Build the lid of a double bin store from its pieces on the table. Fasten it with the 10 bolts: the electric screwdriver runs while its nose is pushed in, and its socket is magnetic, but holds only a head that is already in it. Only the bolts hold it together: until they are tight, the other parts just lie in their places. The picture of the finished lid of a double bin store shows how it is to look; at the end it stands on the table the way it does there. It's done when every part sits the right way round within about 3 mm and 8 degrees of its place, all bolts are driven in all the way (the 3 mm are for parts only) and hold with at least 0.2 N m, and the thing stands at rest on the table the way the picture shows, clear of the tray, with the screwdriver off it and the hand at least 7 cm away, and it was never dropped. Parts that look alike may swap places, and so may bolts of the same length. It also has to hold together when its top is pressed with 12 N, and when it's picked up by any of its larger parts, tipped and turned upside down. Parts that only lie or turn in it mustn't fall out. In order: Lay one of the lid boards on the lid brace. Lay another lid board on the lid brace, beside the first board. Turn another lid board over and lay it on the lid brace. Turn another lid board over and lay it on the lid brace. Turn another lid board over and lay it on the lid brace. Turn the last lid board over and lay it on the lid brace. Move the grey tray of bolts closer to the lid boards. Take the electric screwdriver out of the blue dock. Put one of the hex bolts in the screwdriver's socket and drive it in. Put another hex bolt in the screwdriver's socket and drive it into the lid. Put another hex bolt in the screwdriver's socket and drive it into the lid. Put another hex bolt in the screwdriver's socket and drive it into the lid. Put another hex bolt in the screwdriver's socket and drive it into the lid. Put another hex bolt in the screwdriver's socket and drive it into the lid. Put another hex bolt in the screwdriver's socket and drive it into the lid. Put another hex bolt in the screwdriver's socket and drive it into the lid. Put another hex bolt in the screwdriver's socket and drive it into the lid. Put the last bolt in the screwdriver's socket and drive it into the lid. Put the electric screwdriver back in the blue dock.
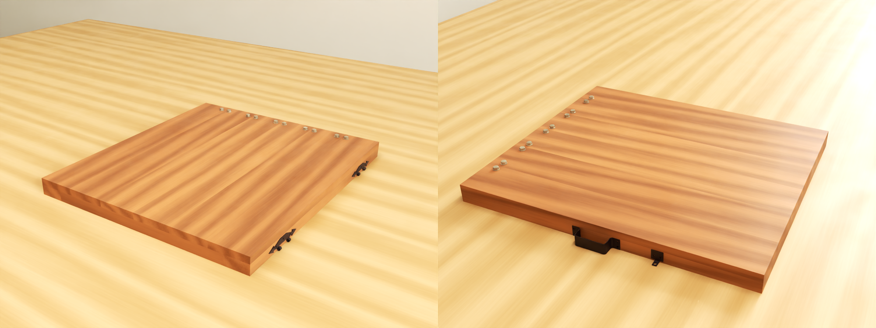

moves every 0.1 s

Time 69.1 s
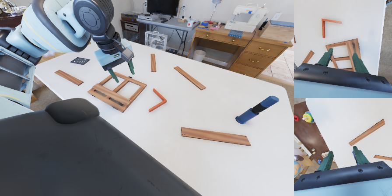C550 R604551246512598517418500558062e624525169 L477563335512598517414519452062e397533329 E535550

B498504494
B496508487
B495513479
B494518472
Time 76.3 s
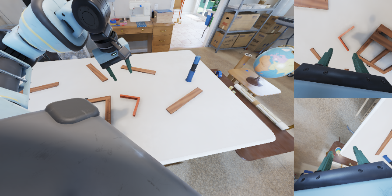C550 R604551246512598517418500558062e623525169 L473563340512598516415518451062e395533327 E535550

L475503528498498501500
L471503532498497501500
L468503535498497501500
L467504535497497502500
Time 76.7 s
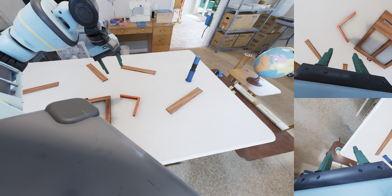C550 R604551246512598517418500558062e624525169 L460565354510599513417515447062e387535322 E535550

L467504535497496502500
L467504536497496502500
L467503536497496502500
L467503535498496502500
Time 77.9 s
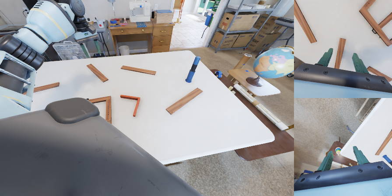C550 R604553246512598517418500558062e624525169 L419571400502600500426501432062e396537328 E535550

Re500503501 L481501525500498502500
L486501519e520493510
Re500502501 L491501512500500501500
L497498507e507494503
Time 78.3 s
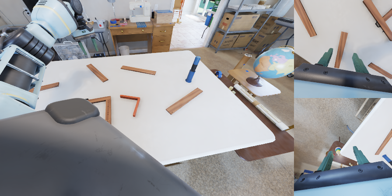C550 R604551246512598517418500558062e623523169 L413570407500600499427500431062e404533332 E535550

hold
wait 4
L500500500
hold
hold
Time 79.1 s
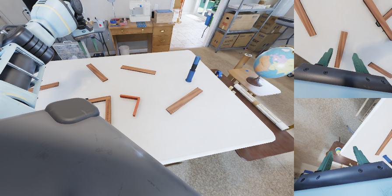C550 R604552246512598517418500558062e623524169 L413570407500600500427500431062e405532332 E535550

hold
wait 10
L500502500
L500511499
L500521499
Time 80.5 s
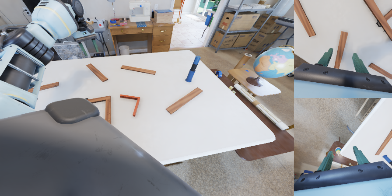C550 R604552246512598517418500558062e623524169 L413573407500600500427500431062e404533332 E535550

L500533499500499500500
L500542499
L500547499
L500547500
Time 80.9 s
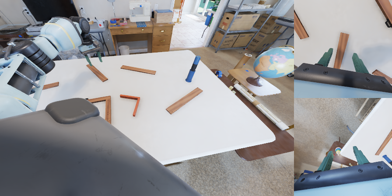C550 R604552246512598517418500558062e623524169 L413592407500600500428500431062e401541331 E535550

L500542500
L501534499
L501525499
L501516499
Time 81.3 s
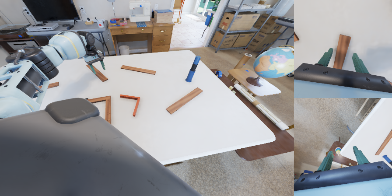C550 R604552246512598517418500558062e623524169 L413606407500600500428500431062e401546330 E535550

L501507499
hold
hold
hold
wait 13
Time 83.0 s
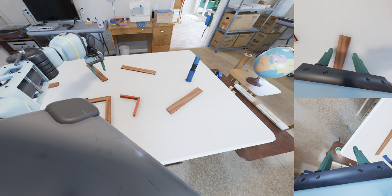C550 R604552246512598517418500558062e623524169 L414607406500600500428500431062e401547330 E535550

L499502501500500500496
L497508504
L495514506
L493518507
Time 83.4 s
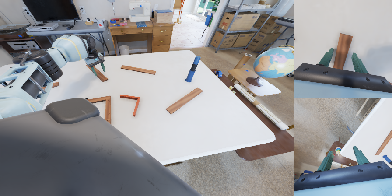C550 R604552246512598517418500558062e623524169 L412611408500600500428500431058e403548331 E535550

L493519507
L495517506
L497515503
L499512502
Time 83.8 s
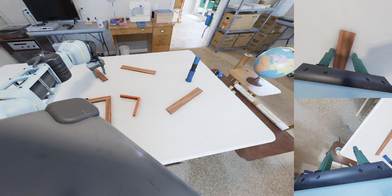C550 R604552246512598517418500558062e623524169 L410618410500600500428500431058e409552334 E535550

L500507501
L500503501
hold
L500500500
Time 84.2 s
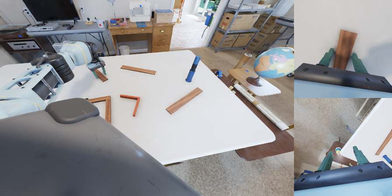C550 R604552246512598517418500558062e623524169 L410620411500600500428500431058e411553334 E535550

hold
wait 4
L500500500500500500494
hold
hold
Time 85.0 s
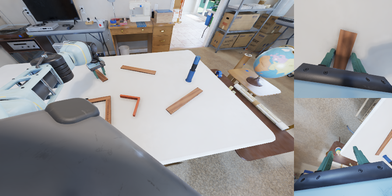C550 R604552246512598517418500558062e623524169 L410620410500600500428500431052e411553334 E535550

L500500500500500500494
hold
L500500500500500500494
hold
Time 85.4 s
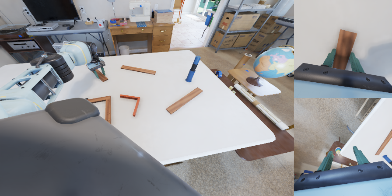C550 R604552246512598517418500558062e623524169 L410620410500600500428500431044e411553334 E535550

hold
hold
L500500500500500500494
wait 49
L500497500
L500489500
L502480498500501500500e488487497
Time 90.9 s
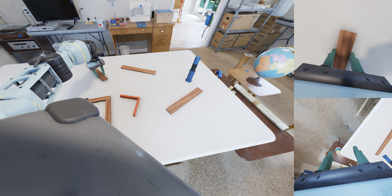C550 R604552246512598517418500558062e623524169 L410617410500600500428500431044e410552334 E535550

L509471492500505500500
L517469485500510500500
L525477479500517500500
L529487475500523500500
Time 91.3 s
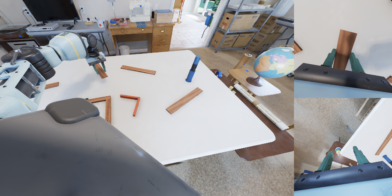C550 R604552246512598517418500558062e623524169 L419606403500600501415500447044e399546329 E535550

L528493475499525500500
L526496477499526499500
L524497479499526499500
L522497481500526500500
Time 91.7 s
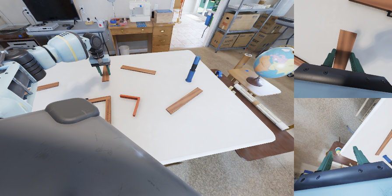C550 R604552246512598517418500558062e623524169 L430604393500600500401500484044e393545326 E535550

L522496482500526500500
L521496483500525500500
L521496484500525500500
L521496484500525500500e500496500
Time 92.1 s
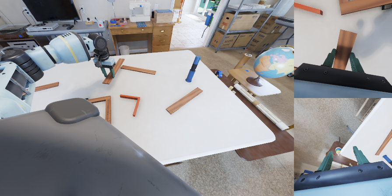C550 R604552246512598517418500558062e623524169 L439602385500600500403500523044e391545325 E535550

Re501503501 L521497483500525500500
L521496483500526499500
L520497483499526500500
L519495484500525500500
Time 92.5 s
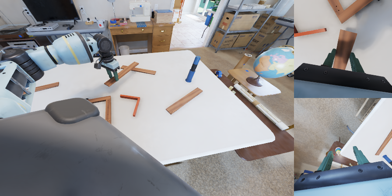C550 R604552246512598517418500558062e624525169 L448601378500600500419500559044e392544325 E535550

L519496484500525500500
L519497484500525500500
L520497484500525500500
L521496483500525500500e505497504
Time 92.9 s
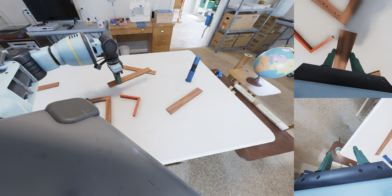C550 R604552246512598517418500558062e624525169 L457599370499600500448499585044e393545326 E535550

L522497482500526500500
L522496482500526499500
L522496482499525499500
L523496480499525500500
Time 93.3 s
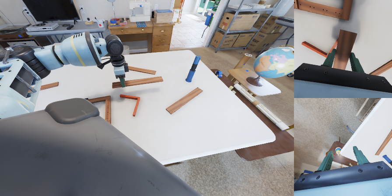C550 R604551246512598517418500558062e624525169 L466597362500600500485500599044e396544328 E535550

L525496478500525500500
L526495478500524500500
L525495479500520500500
L523496482500516499500e514498507
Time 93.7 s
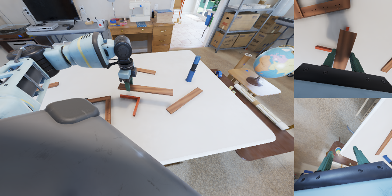C550 R604551246512598517418500558062e624525169 L477595352499600500519500598044e402545331 E535550

L517497486500511499500
L511497491500507500500
L505499496
hold
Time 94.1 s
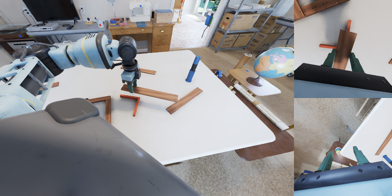C550 R604552246512598517418500558062e624525169 L481595349499600500528500596044e406544333 E535550

hold
hold
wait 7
B500500503
B500500510
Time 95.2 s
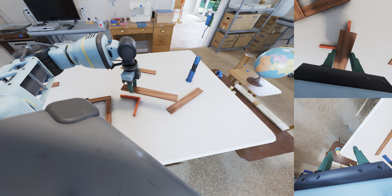C550 R604552246512598517418500558062e623525169 L481595349499600500528500596044e407544333 E535550

B500500521
B500501533
B500501544
B500501553
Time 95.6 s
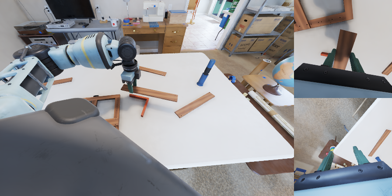C550 R604552246512598517418500558062e623525166 L481595349499600500528500596044e409544335 E535550

B499502561
B499502567
B500502572
B500501575
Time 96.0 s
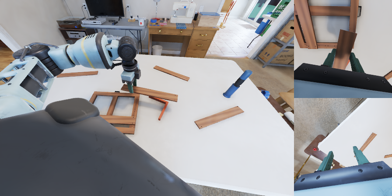C550 R604552246512598517418500558062e623525165 L481595349500600501528500596044e410544335 E535550

B499501577
B499502576
B500502574
B500502571
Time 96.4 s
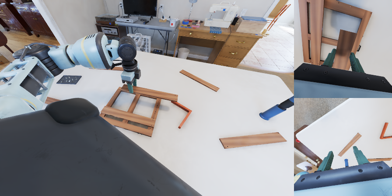C550 R604551246512598517418500558062e623525165 L481595349500600500528500596044e410544335 E535550

B499501566
B499501558
B500501550
B500501541
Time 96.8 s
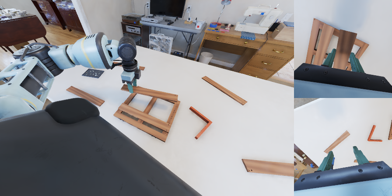C550 R604552246512598517418500558062e623525167 L481595349500600500528500596044e408544334 E535550

B500501531
B500501520
hold
hold
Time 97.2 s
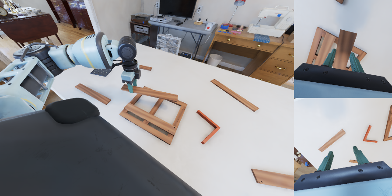C550 R604552246512598517418500558062e624525170 L481595349500600500528500596044e406544333 E535550

hold
hold
hold
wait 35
L502505501500502500500
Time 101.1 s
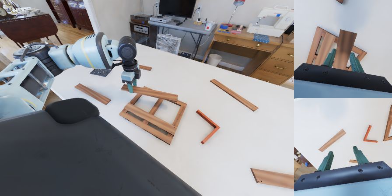C550 R604552246512598517418500558062e624525169 L481595349499600500528500596044e406544333 E535550

L505512502500505500500
L508520502500509499500
L510524502500513499500
L509524502500513499500
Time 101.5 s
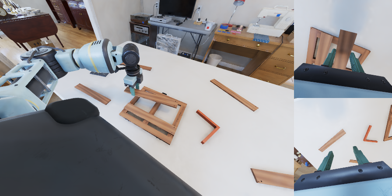C550 R604552246512598517418500558062e624525169 L484603350500600500540500591044e409547334 E535550

L509521502500512499500
L507515502500508499500
L505510502500504499500
L503505501500502499500
